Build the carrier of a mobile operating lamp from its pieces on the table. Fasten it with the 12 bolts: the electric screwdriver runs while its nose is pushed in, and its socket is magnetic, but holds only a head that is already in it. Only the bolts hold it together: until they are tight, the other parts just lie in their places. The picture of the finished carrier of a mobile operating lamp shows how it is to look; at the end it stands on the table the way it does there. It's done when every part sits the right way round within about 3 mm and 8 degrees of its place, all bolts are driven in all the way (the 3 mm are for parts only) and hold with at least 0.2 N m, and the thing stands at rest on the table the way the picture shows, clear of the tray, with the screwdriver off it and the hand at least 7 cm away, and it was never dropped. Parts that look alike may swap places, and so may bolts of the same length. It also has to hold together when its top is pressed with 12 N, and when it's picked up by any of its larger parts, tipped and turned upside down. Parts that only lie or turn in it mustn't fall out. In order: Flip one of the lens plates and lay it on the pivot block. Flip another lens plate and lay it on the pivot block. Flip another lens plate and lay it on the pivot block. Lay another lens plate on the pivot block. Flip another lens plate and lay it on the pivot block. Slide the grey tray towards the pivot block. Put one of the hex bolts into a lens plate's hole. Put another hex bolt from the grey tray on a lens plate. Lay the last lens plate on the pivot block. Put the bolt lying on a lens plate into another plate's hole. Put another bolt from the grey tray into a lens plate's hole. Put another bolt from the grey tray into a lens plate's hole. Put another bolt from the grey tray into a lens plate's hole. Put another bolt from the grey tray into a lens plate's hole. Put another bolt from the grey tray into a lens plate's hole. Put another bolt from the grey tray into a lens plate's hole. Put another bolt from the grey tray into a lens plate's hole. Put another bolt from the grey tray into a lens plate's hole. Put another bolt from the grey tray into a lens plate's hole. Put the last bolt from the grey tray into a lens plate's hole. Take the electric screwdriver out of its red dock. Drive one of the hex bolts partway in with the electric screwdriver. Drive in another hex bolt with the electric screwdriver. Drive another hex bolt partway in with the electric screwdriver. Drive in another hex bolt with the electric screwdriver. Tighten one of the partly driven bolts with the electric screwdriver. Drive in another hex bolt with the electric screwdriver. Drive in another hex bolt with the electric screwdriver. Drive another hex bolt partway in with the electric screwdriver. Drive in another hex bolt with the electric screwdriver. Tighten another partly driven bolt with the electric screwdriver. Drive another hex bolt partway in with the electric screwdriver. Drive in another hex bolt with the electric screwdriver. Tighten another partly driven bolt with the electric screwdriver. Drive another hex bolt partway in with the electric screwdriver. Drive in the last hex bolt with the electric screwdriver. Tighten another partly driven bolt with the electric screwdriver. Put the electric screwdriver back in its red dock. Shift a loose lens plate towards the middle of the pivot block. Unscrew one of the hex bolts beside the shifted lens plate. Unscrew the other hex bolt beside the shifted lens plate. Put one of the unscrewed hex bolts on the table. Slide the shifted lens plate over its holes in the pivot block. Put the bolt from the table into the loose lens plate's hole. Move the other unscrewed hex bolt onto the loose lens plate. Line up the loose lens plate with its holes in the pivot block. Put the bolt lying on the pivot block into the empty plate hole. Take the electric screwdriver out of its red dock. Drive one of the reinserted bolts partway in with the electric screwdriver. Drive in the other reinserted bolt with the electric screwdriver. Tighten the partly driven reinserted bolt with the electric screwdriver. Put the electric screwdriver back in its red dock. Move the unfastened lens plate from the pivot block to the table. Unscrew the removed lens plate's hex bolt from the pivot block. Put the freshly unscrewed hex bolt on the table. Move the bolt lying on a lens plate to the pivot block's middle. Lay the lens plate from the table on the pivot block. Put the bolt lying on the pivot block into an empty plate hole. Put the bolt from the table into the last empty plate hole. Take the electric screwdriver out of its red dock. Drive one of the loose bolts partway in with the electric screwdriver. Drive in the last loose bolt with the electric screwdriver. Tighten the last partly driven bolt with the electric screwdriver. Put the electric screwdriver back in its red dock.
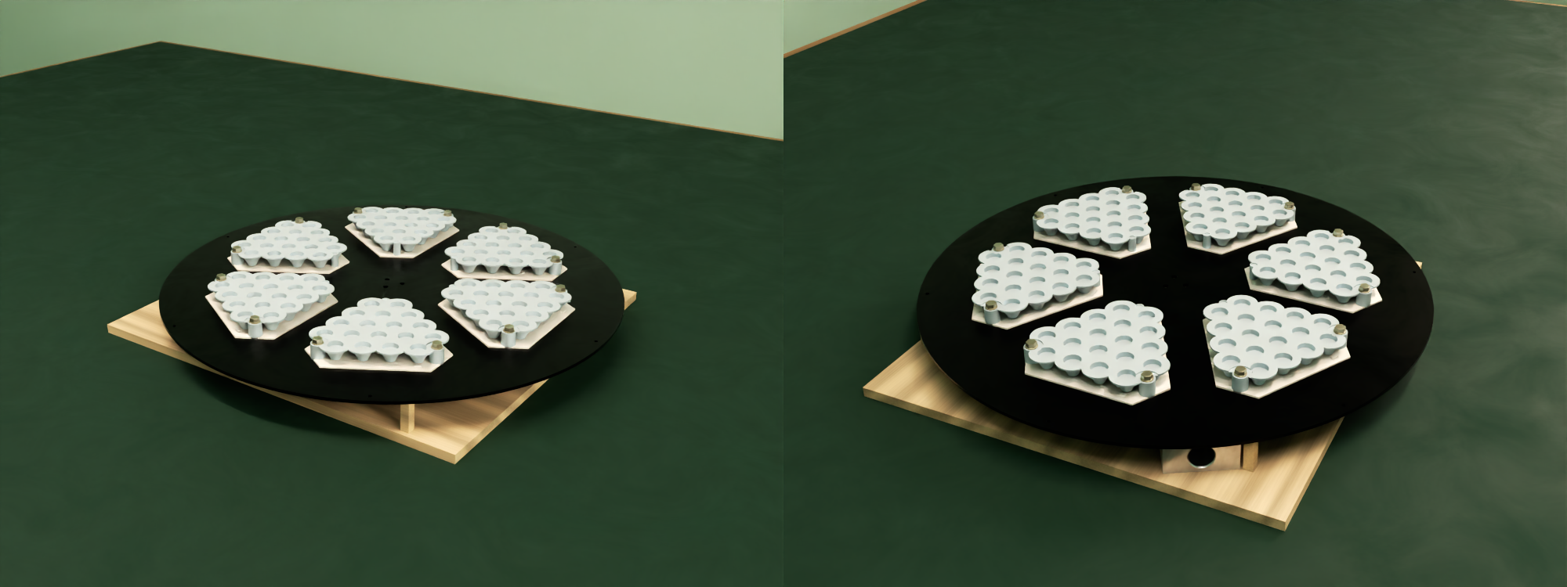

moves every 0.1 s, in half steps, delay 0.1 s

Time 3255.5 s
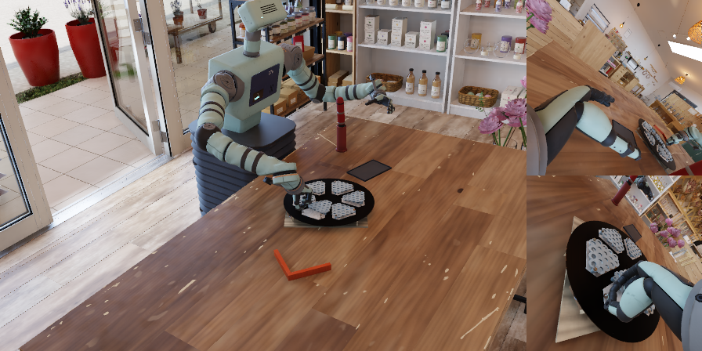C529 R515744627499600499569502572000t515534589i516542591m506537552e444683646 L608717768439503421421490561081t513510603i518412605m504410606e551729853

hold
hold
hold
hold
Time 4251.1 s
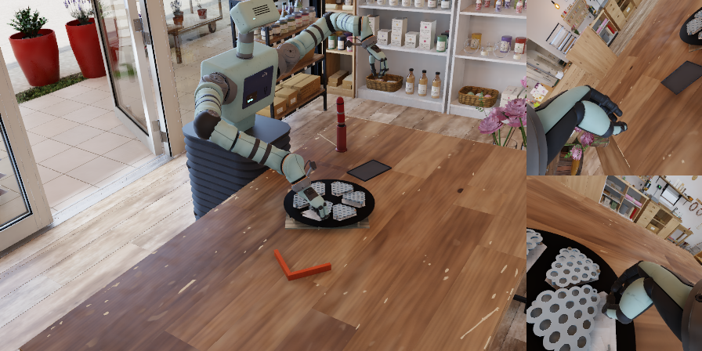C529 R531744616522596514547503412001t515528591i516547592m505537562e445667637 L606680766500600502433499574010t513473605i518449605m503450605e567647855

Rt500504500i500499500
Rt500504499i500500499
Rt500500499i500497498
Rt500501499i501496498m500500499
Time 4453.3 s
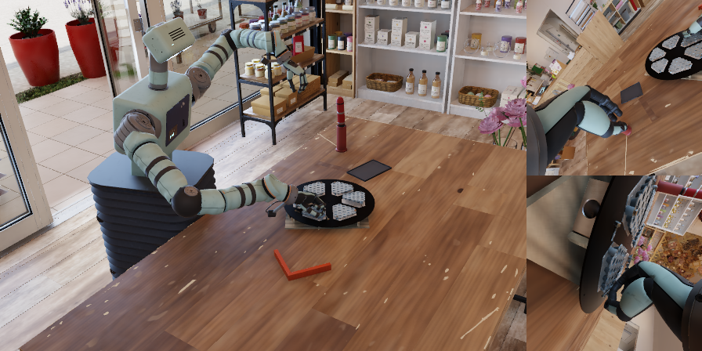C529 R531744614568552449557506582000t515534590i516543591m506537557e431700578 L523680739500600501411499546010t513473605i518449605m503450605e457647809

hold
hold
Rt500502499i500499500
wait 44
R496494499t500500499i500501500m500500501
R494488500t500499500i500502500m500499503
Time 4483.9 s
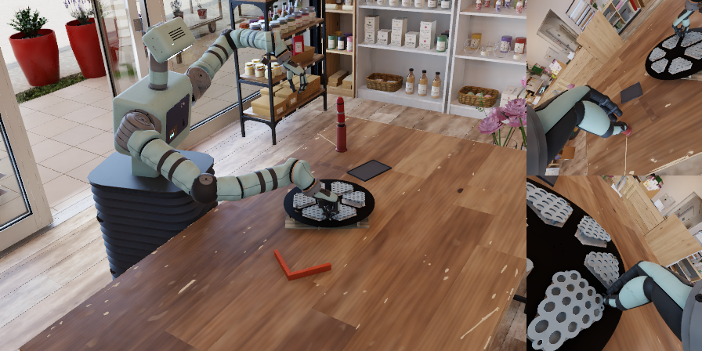C529 R536744615502600501600498495000t512534605i514546606m506537562e443697589 L523680739500600501411499546010t513473605i518449605m503450605e457647809

Rt501505498i501494498m500500499
R497496500m500500498
Rt500504499
Rt500502500i500501500
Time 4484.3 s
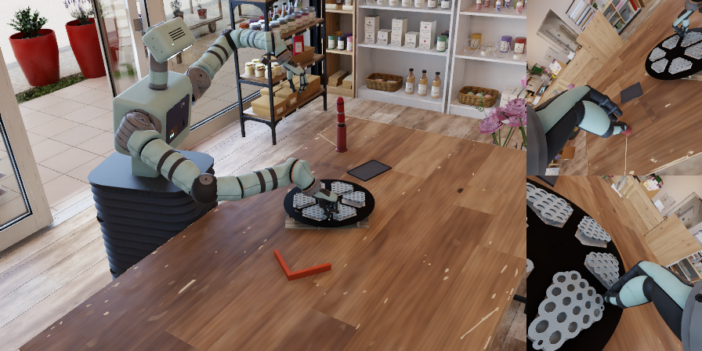C529 R536744615502600500600498495000t512535605i514540605m506537561e443697588 L523680739500600501411499546010t513473605i518449605m503450605e457647809

Rm500500501
hold
hold
hold
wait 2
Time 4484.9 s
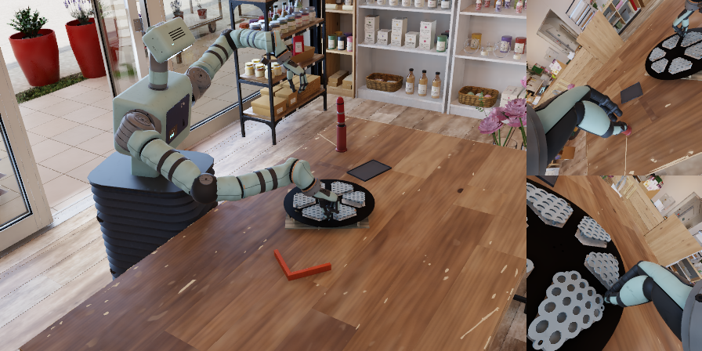C529 R536744615502600501600498495000t512534605i514541605m506537562e443697588 L523680739500600501411499546010t513473605i518449605m503450605e457647809

hold
hold
Rm500500501
hold
hold
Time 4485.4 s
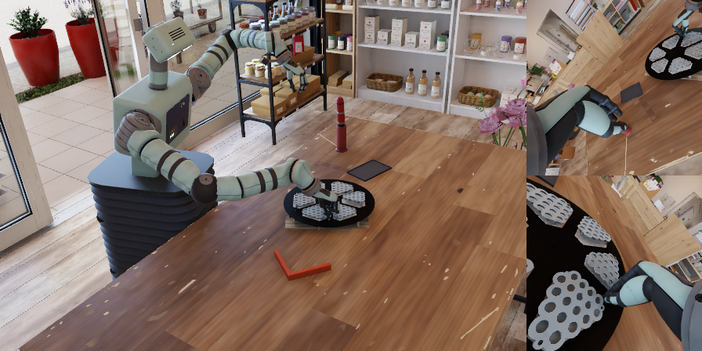C529 R536744615502600501600498495000t512534605i514541605m506537563e443697588 L523680739500600501411499546010t513473605i518449605m503450605e457647809

hold
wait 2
R497498494
R497498491500502500500
R496498490
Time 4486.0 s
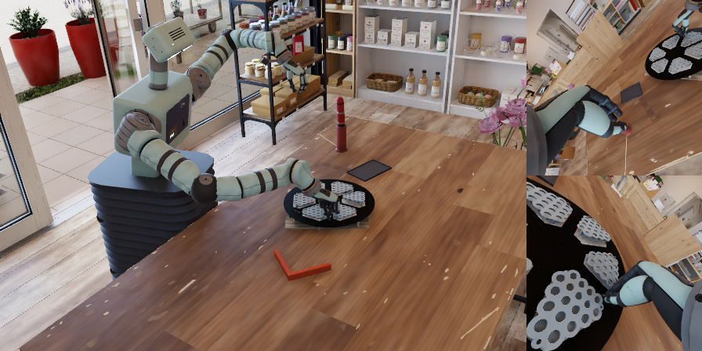C529 R536744615502600501600498494000t512535605i514541605m506537563e443697588 L523680739500600501411499546010t513473605i518449605m503450605e457647809

R496496487500502500500
R496496487500502500500
R497498489500504500500
R497498489
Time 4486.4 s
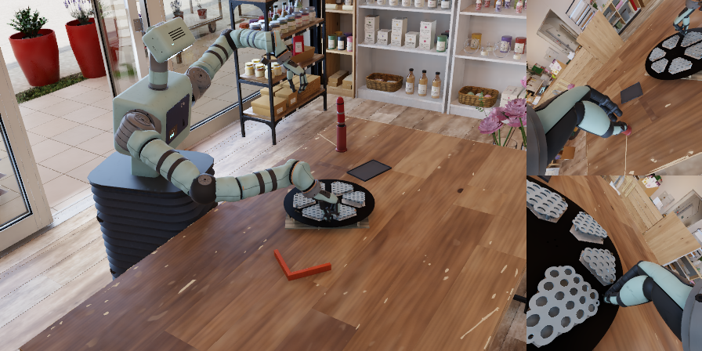C529 R536744612502600500600498492000t512535605i514541605m506537563e442697588 L523680739500600501411499546010t513473605i518449605m503450605e457647809

R494498489500502500500
R494498489500502500500
R497498491500502500500
R497498494500502500500
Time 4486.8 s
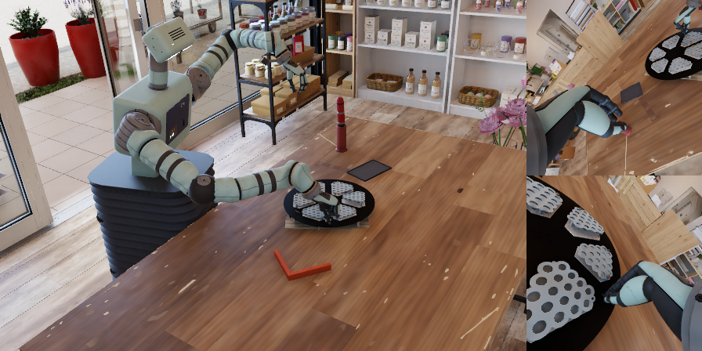C529 R535744610502600500600498491000t512535605i514541605m506537563e442696587 L523680739500600501411499546010t513473605i518449605m503450605e457647809

Rt501508498i501496498m500500499
Rt501503499i500501500m500500498
Rt501508498i501496499
Rm500500498
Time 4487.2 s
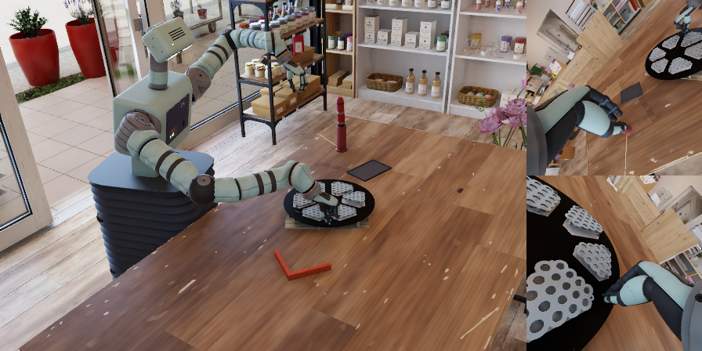C529 R535744610502600500600498490000t512535605i515540605m506537561e442696587 L523680739500600501411499546010t513473605i518449605m503450605e457647809

Ri500496499m500500498
hold
Rm500500498
hold
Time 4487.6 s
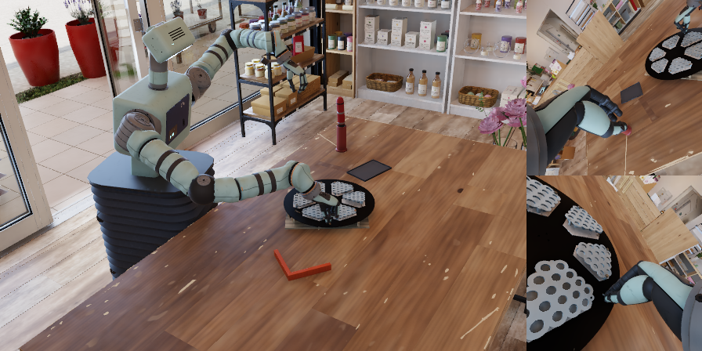C529 R535744610502600500600498490000t512536605i514541605m506537559e442696587 L523680739500600501411499546010t513473605i518449605m503450605e457647809

hold
hold
hold
hold
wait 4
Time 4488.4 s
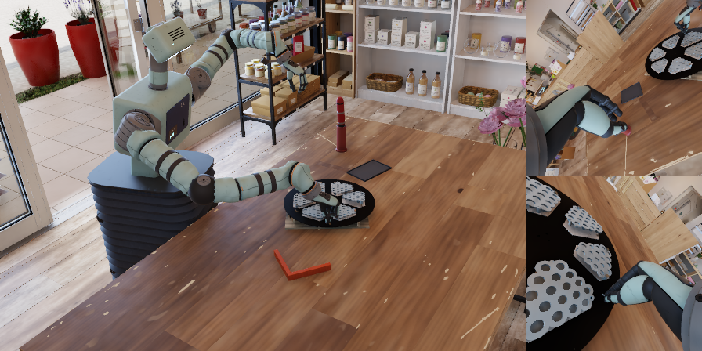C529 R535744610502600500600498490000t512536605i514541605m506537558e442696587 L523680739500600501411499546010t513473605i518449605m503450605e457647809

hold
hold
hold
hold
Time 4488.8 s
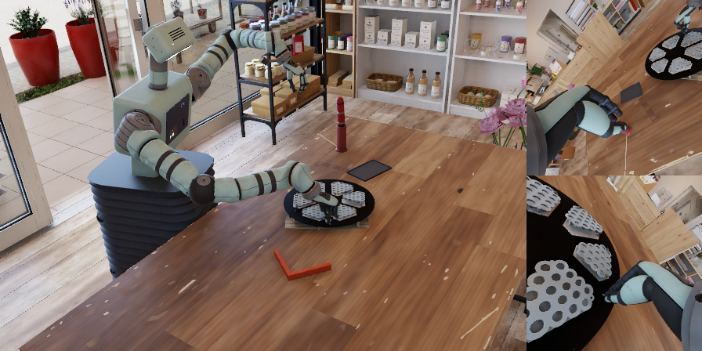C529 R535744610502600500600498490000t512536605i514541605m506537558e442696587 L523680739500600501411499546010t513473605i518449605m503450605e457647809

hold
hold
hold
hold
hold
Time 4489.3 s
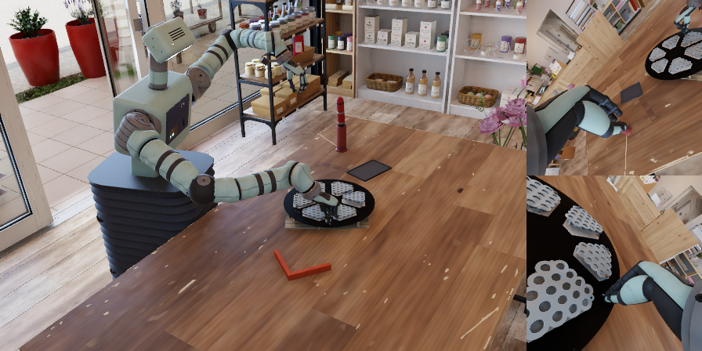C529 R535744610502600500600498490000t512536605i514541605m506537558e442696587 L523680739500600501411499546010t513473605i518449605m503450605e457647809

hold
hold
hold
hold
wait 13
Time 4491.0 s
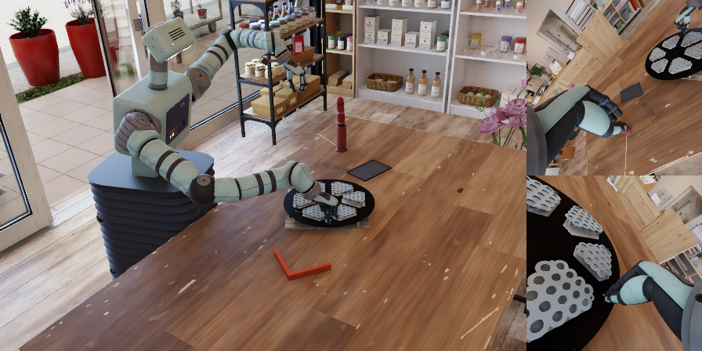C529 R535744610502600500600498490000t512536605i514541605m506537558e442696587 L523680739500600501411499546010t513473605i518449605m503450605e457647809

hold
hold
Rt501506499i500497499
R497496497t501501499i500502500m500500502
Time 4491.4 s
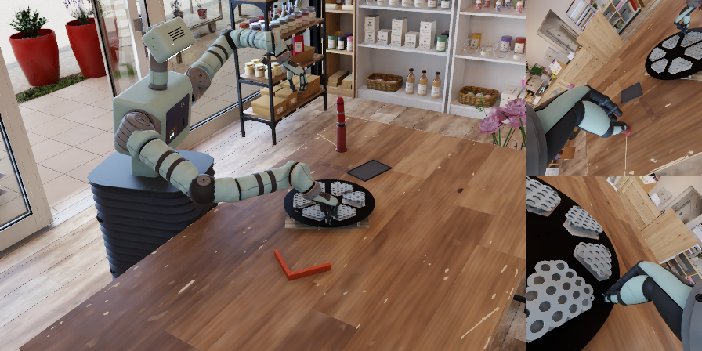C529 R535744610502600500600498490000t511536605i514541605m506537558e442696587 L523680739500600501411499546010t513473605i518449605m503450605e457647809

Rt501495499i499507500m500500504
Rt501494499i499509501
Ri499507500
hold
